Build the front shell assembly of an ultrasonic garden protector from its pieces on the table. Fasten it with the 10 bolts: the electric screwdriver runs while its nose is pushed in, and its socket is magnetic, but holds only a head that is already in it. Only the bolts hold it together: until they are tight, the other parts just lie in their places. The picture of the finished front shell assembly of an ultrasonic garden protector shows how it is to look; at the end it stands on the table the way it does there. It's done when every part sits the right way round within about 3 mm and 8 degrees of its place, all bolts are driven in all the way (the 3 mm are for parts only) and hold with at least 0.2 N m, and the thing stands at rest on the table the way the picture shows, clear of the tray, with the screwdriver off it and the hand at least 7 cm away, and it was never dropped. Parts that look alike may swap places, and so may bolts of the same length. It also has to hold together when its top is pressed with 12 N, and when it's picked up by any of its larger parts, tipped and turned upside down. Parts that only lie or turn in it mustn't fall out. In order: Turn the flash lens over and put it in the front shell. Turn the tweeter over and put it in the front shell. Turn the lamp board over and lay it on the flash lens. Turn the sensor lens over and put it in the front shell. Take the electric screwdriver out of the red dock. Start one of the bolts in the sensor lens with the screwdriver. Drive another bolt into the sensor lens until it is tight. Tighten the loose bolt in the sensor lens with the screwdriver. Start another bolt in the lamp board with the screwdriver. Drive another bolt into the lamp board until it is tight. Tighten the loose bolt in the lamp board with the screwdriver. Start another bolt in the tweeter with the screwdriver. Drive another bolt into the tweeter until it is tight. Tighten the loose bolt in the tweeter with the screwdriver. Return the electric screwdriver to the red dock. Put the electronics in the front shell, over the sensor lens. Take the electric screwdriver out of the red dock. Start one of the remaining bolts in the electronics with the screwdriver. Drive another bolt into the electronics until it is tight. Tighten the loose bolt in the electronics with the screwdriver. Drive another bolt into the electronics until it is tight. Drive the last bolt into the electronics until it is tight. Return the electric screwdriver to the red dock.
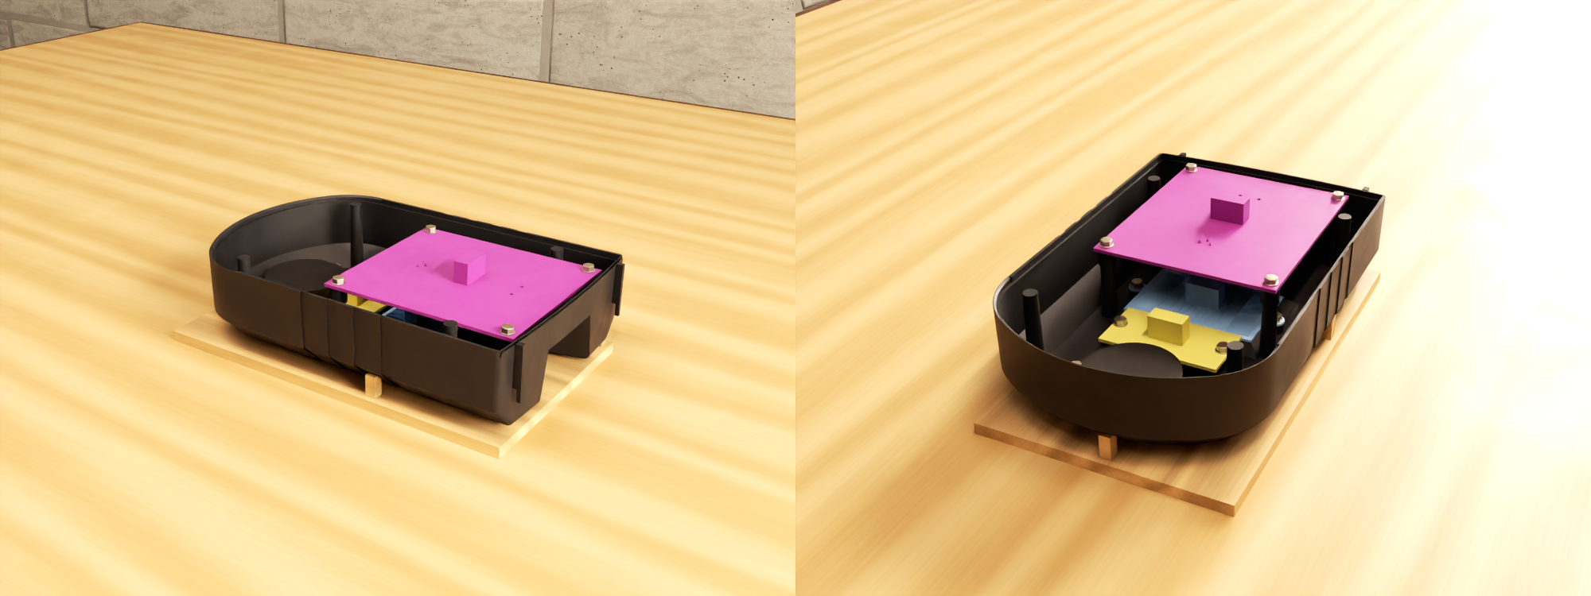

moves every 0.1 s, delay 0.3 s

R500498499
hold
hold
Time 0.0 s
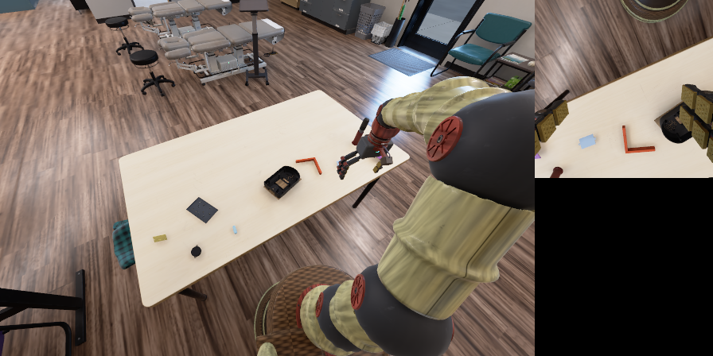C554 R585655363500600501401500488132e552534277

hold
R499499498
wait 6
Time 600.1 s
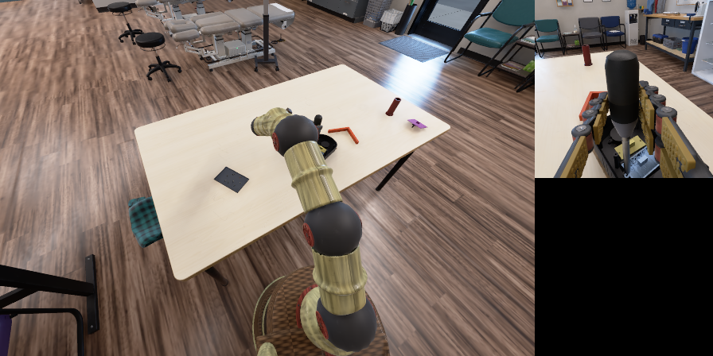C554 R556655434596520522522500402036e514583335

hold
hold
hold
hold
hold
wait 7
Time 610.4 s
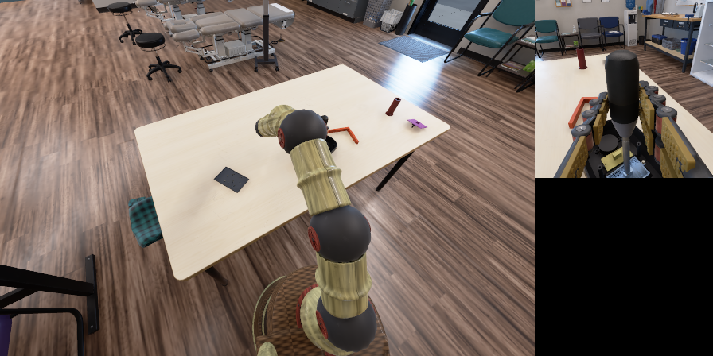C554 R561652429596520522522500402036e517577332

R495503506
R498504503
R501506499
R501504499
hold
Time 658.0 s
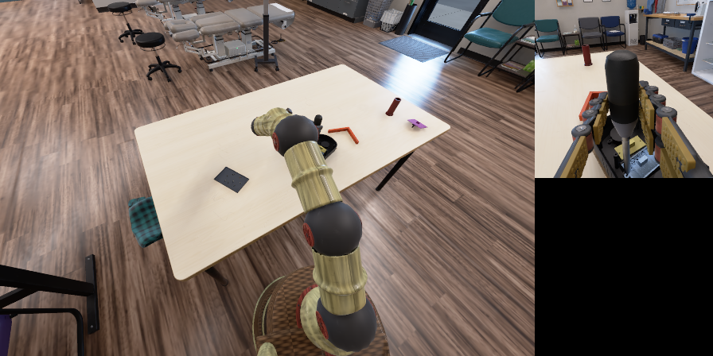C554 R556655435596520522522500402036e514583335

hold
hold
hold
hold
hold
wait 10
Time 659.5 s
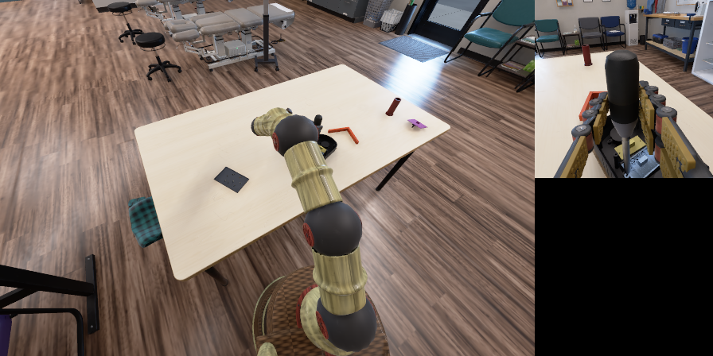C554 R556655435596520522522500402036e514583335

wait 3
R502497497
R503496495
R505496491
R507497488
R508498487
R509498489
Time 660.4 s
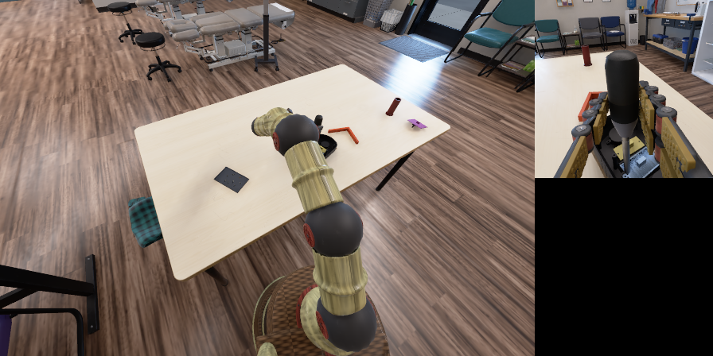C554 R557655433596520522522500403036e515582335

R508498492
R507498494
R505498497
R504498499
R503498500
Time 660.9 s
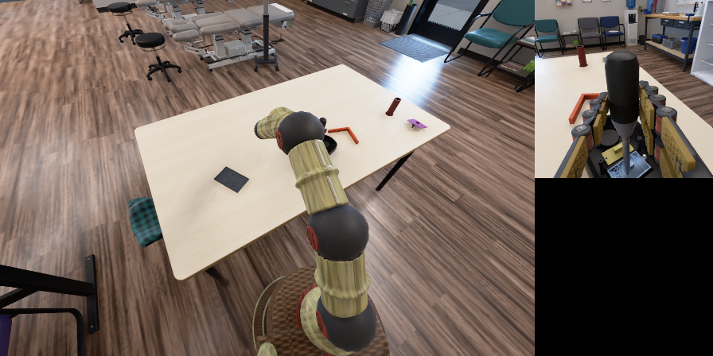C554 R560655429596520522522500402036e516578332

hold
R502497500
R503498500
R503498501
hold
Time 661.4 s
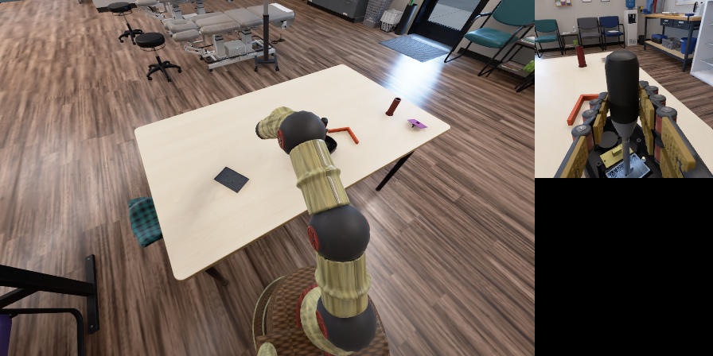C554 R561655429596520522522500402036e517578332

hold
hold
R500497498
R499498498
R497498500
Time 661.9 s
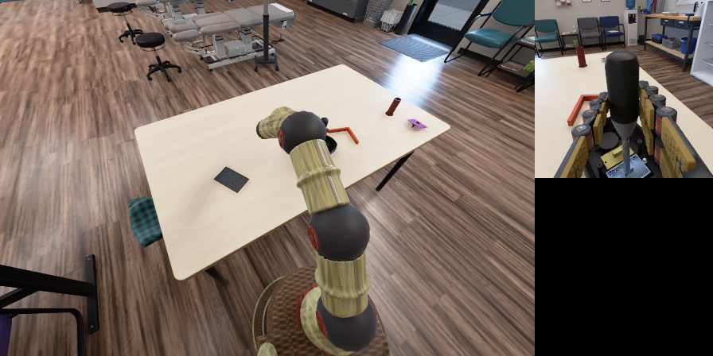C554 R562655429596520522522500402036e517578333

R495498503
R493498506
R493498509
R494499510
R496499510
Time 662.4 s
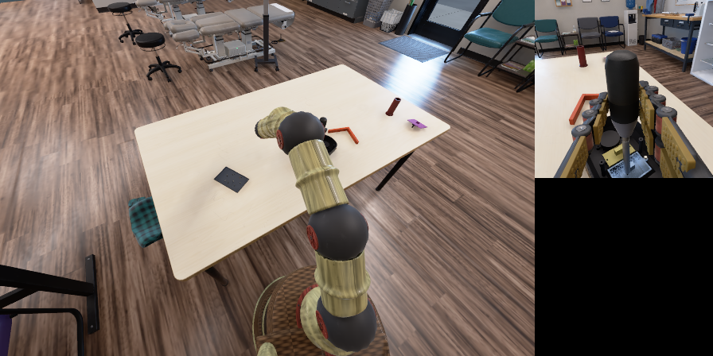C554 R560655430596520522522500402036e517579333

R497499508
R498498506
R499497503
hold
hold
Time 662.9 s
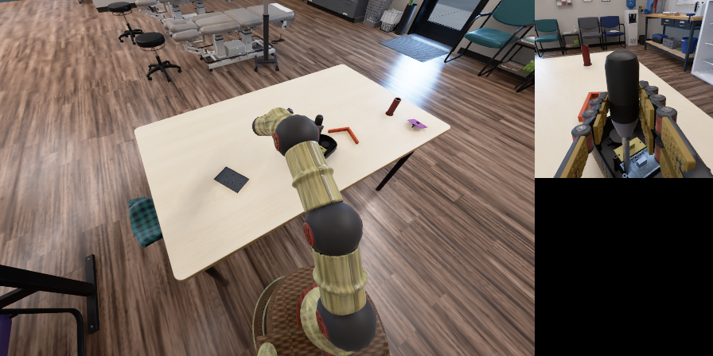C554 R557655435596520521522500402036e515583336

hold
hold
hold
hold
hold
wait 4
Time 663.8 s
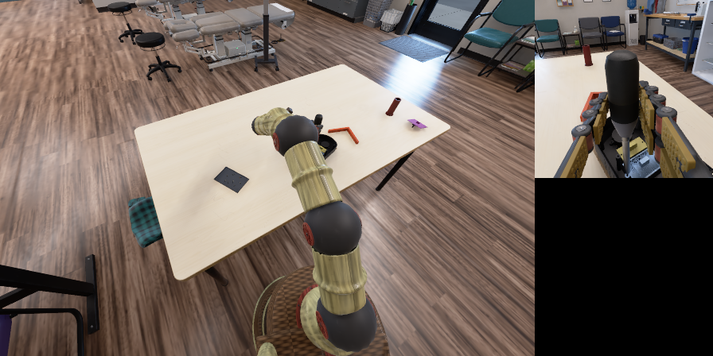C554 R557655436596520522522500402036e515584336

hold
hold
hold
hold
hold
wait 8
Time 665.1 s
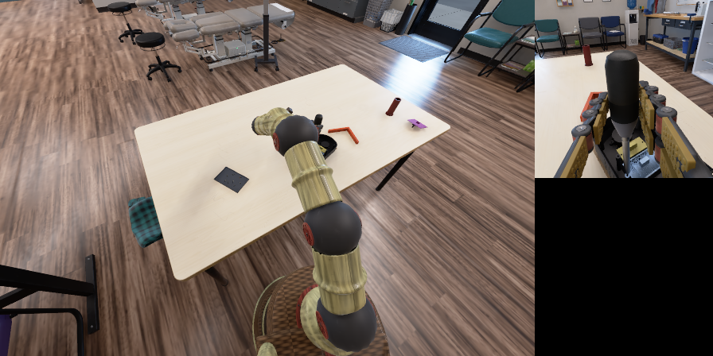C554 R557655436596520522522500402036e515584336

hold
hold
hold
hold
hold
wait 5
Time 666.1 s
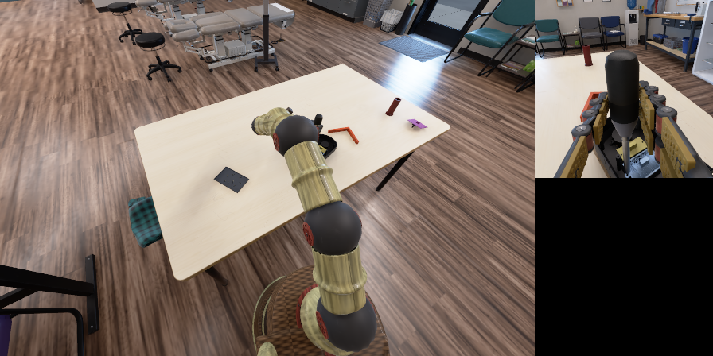C554 R557655436596520522522500402036e515584336

hold
hold
hold
hold
hold
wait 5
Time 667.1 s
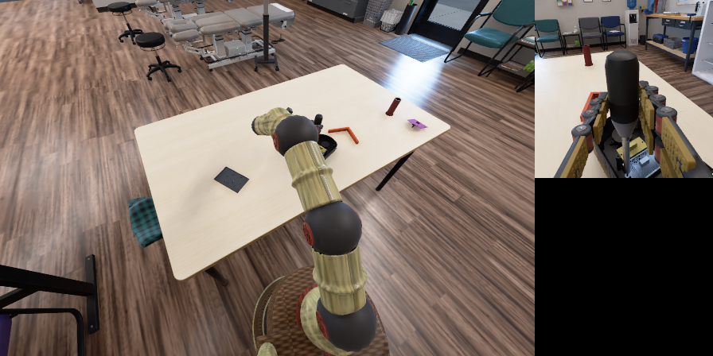C554 R557655436596520522522500402036e515584336

hold
hold
hold
hold
hold
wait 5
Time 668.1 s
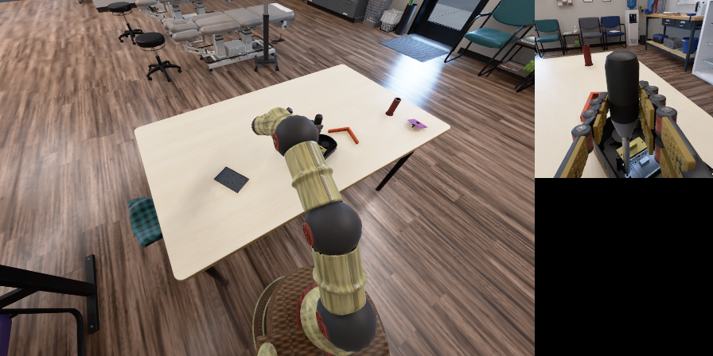C554 R557655436596520522522500402036e515584336

hold
hold
hold
hold
hold
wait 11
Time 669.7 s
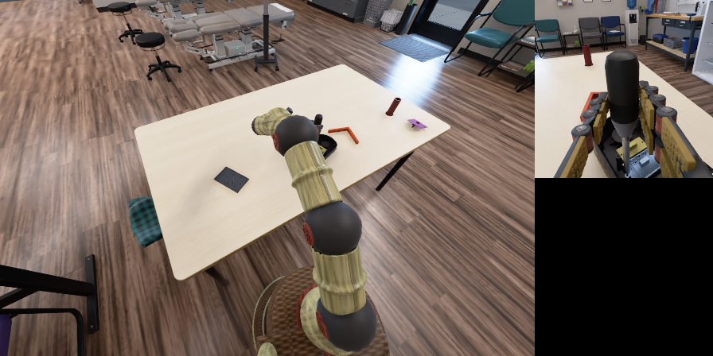C554 R557655436596520522522500402036e515584336

hold
hold
hold
hold
hold
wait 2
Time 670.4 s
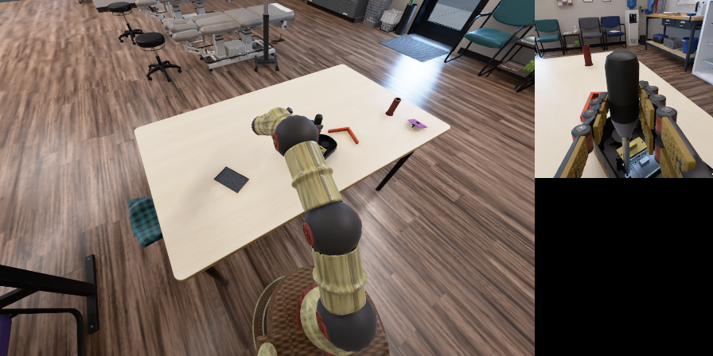C554 R557655436596520522522500402036e515584336

hold
hold
hold
hold
hold
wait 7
